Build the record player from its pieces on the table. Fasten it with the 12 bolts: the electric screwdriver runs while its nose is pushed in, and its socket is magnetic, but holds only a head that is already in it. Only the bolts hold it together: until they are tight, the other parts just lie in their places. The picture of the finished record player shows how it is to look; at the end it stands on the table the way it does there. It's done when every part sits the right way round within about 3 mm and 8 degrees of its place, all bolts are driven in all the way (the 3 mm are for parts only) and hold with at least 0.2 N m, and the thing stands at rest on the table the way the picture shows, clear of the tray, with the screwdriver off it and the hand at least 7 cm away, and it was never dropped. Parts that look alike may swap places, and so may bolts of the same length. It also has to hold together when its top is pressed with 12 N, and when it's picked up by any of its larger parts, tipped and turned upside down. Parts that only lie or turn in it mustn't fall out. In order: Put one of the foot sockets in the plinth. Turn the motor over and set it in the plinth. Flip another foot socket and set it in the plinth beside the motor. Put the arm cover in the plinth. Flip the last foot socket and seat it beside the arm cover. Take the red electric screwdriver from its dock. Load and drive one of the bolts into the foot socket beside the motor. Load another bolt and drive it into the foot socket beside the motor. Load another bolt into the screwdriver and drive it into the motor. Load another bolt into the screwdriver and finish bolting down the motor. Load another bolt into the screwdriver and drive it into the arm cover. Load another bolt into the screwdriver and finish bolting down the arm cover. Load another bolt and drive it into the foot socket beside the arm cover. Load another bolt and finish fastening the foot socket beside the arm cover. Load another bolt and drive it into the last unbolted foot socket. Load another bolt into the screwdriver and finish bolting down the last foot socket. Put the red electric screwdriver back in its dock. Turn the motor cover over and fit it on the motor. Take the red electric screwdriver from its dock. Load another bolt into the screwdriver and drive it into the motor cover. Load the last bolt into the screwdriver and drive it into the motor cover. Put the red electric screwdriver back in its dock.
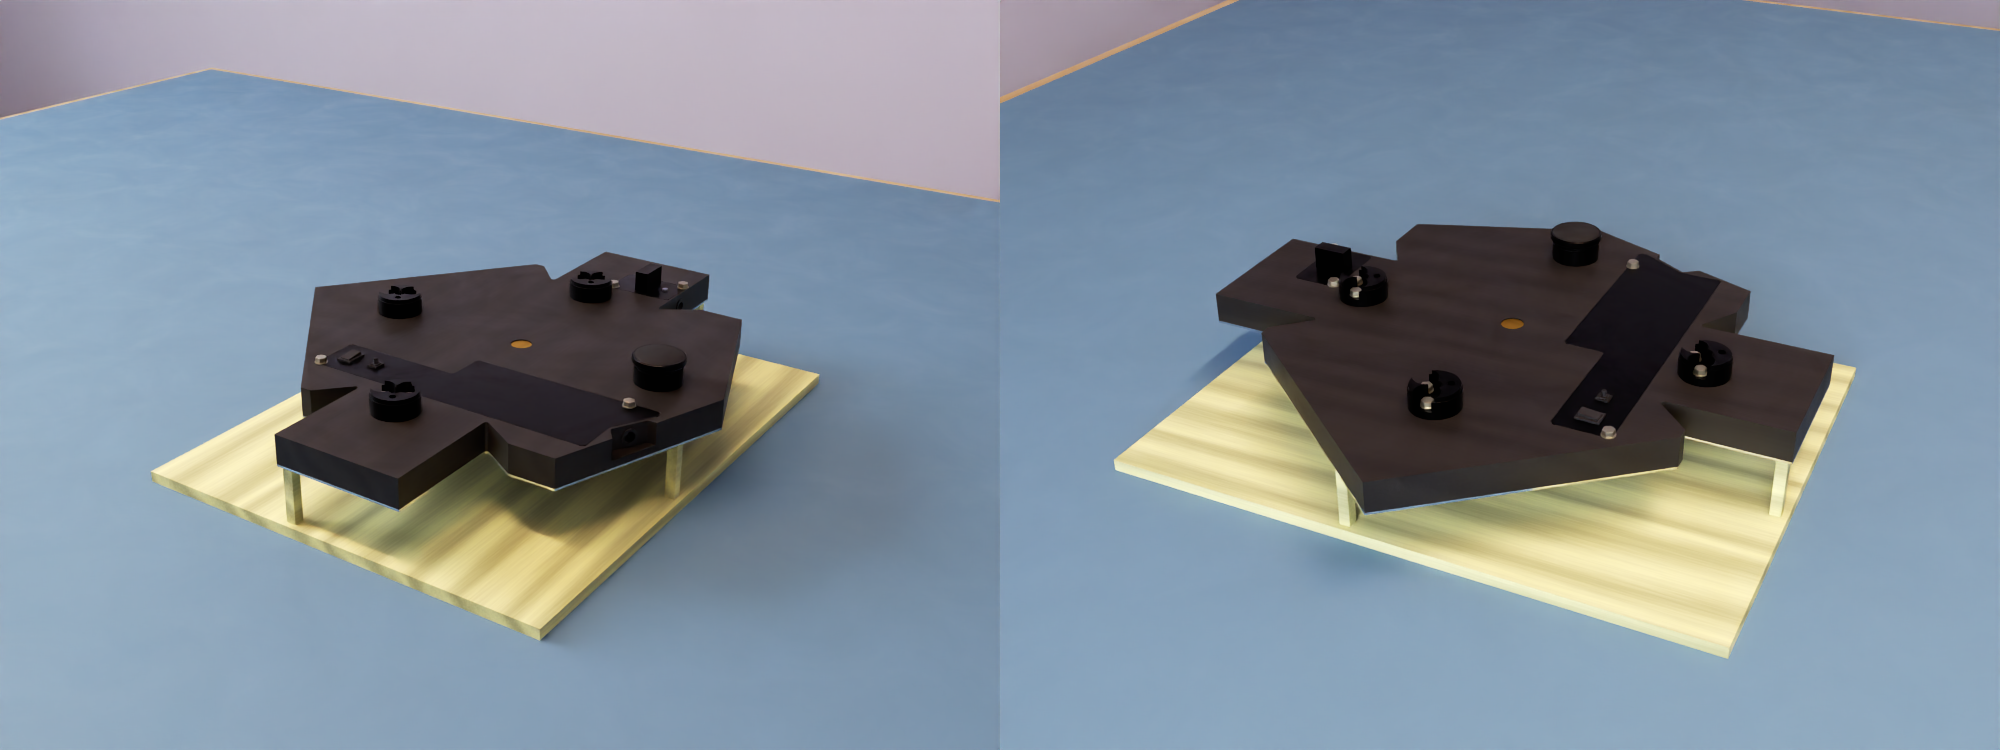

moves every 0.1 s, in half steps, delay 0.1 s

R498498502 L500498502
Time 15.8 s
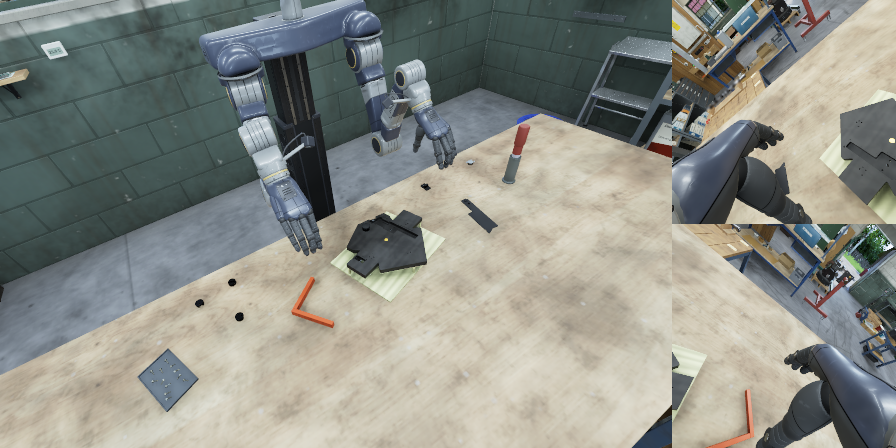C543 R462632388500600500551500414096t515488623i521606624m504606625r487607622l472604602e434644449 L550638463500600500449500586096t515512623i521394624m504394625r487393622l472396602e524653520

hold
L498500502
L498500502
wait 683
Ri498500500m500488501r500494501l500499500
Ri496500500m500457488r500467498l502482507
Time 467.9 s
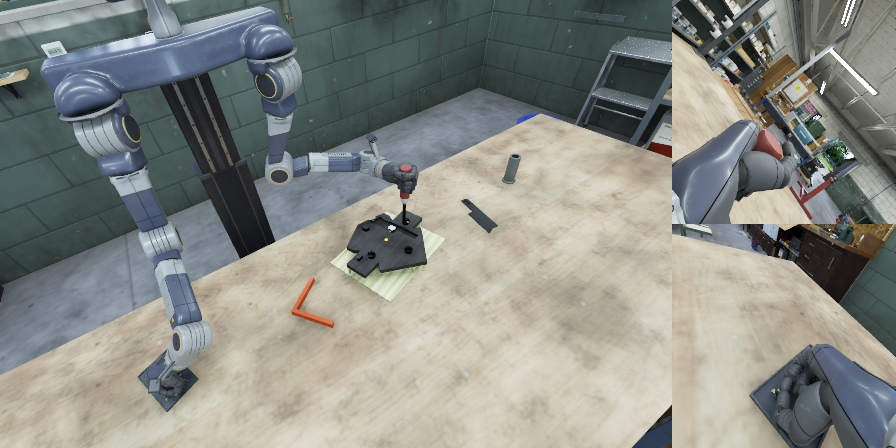C543 R364708327492596472402498521000t518539606i519552608m506544574r490540566l479539559e359645403 L530642436493491401401510506000t536435602i519466573m505467572r491471567l479472566e431644479

Rt500502499i500496498m500500498r500500498l500500499
Rt500503498i501495497m500500497r500500497l501500497
Rm500500497 Lt498493496
Rt500504498m500500497r500500497 L500510502l499489482
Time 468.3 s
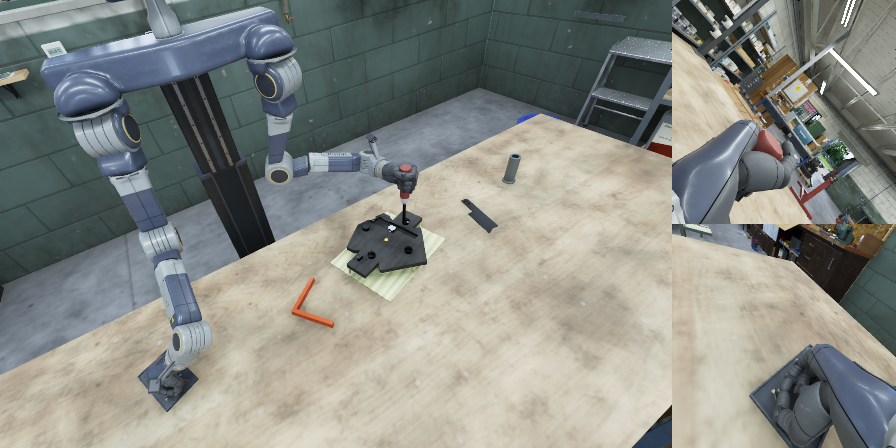C543 R364708327492596472402498521000t518538605i520551607m507544571r490540564l479539557e359645403 L530642436493491401401510506000t536435602i519466573m505467572r491471567l479472566e431644479

Rm500500497r500500497l500500498 Lr499485487
Rm500500497l500500498e520504511 Lm501489482
Rm500500497r500500497l500500498
Rm500500497r500500497l500501498
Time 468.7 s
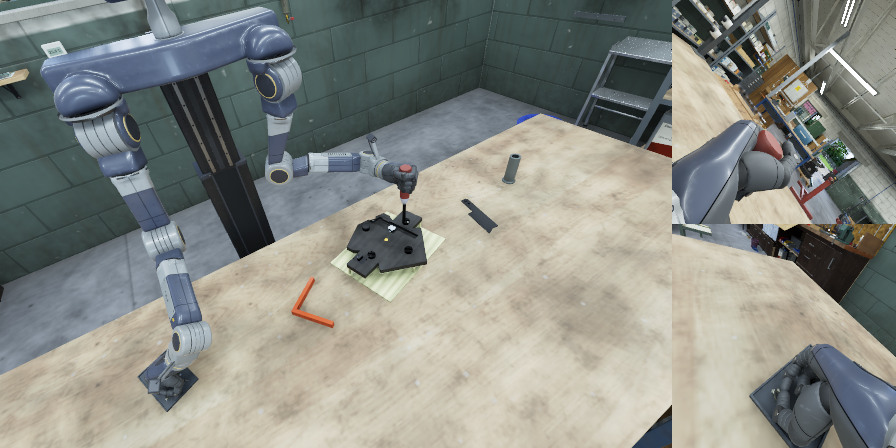C543 R363708327492596472402498521000t518539605i520551607m507544568r490540561l479539555e362645404 L530642436493491401401511506000t537435602i519466573m506467572r492471568l480472566e431645479

R498496502m500500497l500501498
R496490503m500500497r500501497l500501498 Lm500489482
R498484500l500501498 Lr498486486
R500486500m500501498
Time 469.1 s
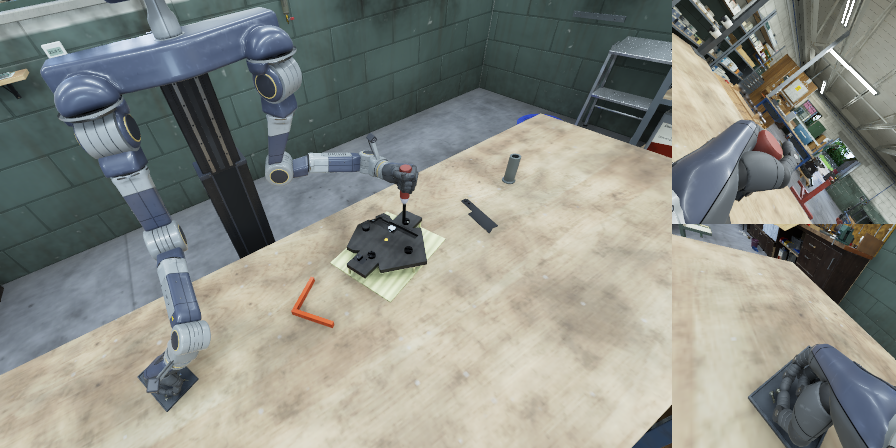C543 R363706327492596472402498521000t518539605i520551607m507544564r490541557l479541552e362646405 L529642435493491401401511506000t537435602i519466573m506467572r492471567l480472566e431645479

Rr499501499l500501499
Lt497493496
R500498502r499502499
hold
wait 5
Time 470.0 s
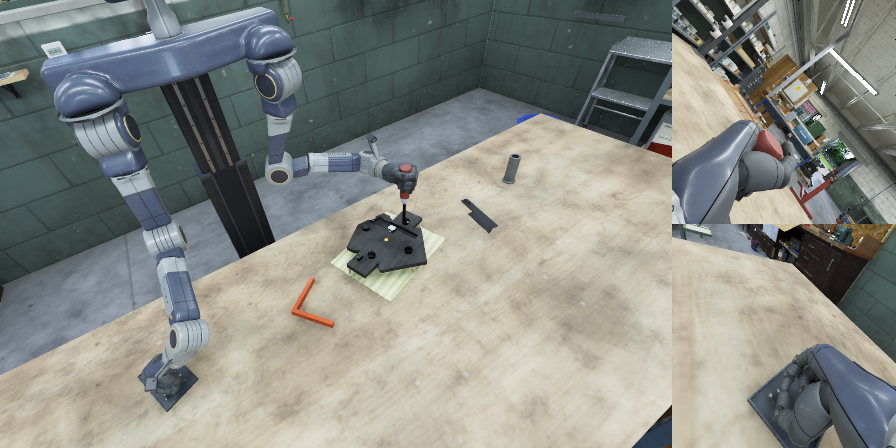C543 R363705327492596472402498521000t518539605i520551607m507545563r490543556l478542551e362645405 L530642435493491401401511506000t537435602i519466573m506467572r491471567l480472566e431645479

hold
Lr498485487
hold
Lm499489482
hold
hold
hold
Lm500489482
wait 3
Rt501504499
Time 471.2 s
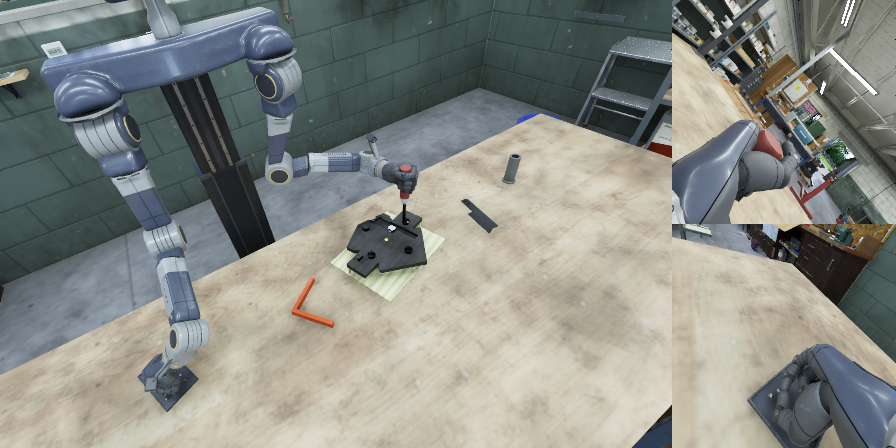C543 R363705327492596472402498521000t518539605i520551607m507545563r490543556l478542551e362645405 L529642435493491401401511506000t537435602i519466573m505467572r491471567l480472566e431645479

hold
hold
Rt501504498
Ri500495497
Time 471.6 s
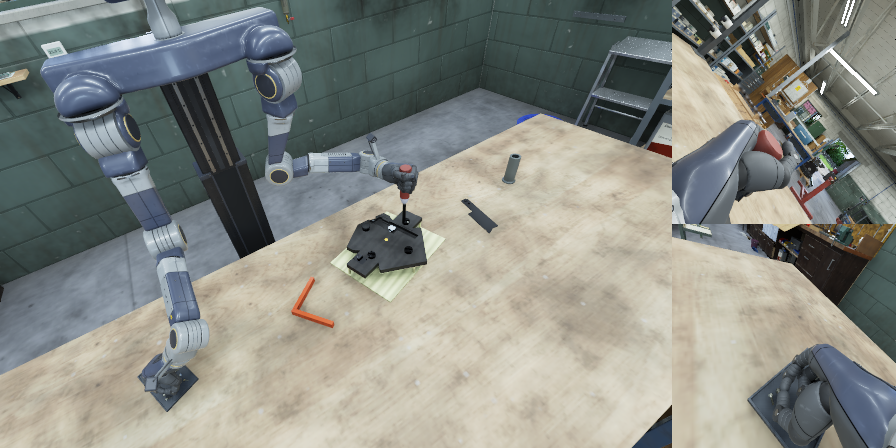C543 R363705327492596472402498521000t518539606i520551608m507545563r490543556l478542551e362645405 L529642435493491401401511506000t537435602i519466573m505467572r491471567l480472566e431645479

Lm501489482
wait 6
Lm500489482
hold
hold
hold
Rt500504498
hold
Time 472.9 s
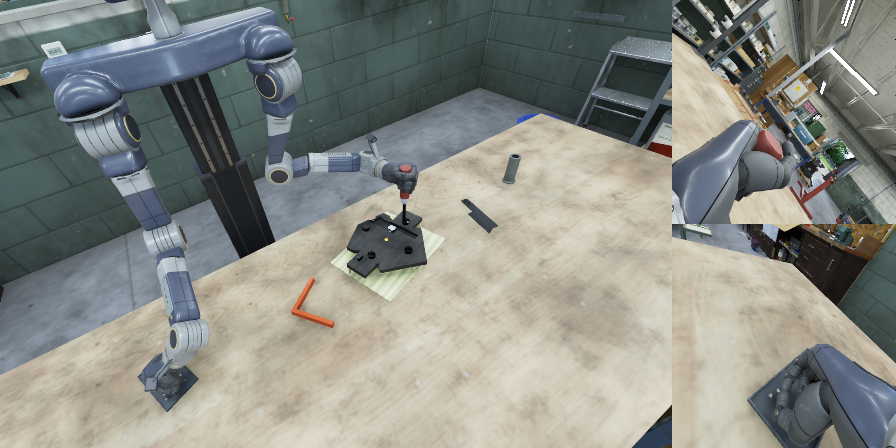C543 R363705327492596472402498521000t518539606i519551608m507545563r490543556l478542551e362645405 L530642435493491401401511506000t537435602i519466573m506467572r491471567l480472566e431645479

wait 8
Lm499489482
hold
hold
hold
hold
hold
Lm500489481
hold
hold
hold
hold
Lm501489482
hold
hold
hold
Lm500489482r499486486
hold
hold
hold
Ll499489482
hold
hold
hold
hold
hold
Lr498485487
hold
hold
hold
hold
hold
R502494502 L501508504
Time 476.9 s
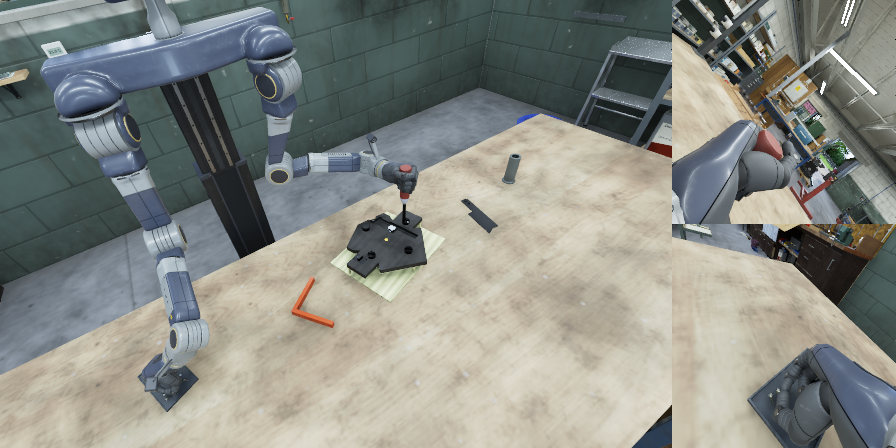C543 R363705327492596472402498521000t518539606i519551608m507545563r490543556l478542551e362645405 L529642435493491401401511506000t537435602i519466573m506467572r491471567l480471566e431645479

R502482502 L501504504
R505470503498496498500 L500496502498500500500
R507462507495492497500 L500484502500500500500
R510460513492486497500 L496472499500502502500
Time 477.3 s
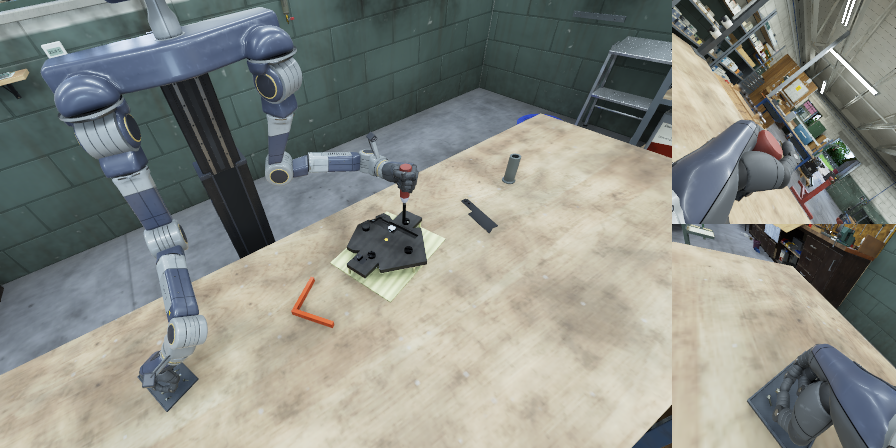C543 R364700327494595470402499518000t518539606i519551608m507545563r490543556l478542551e361646408 L530641435493492401401510506000t537435602i519466573m506467572r491471567l480471566e431645479

R513460516487478496500 L489456492500504502500m500489482l498490482e493496497
R515464522487474494500 L476456475501508506500
R520470525485472492500t499504498 L465460457502514512500
R522474523483470492500 L457470440500520516500
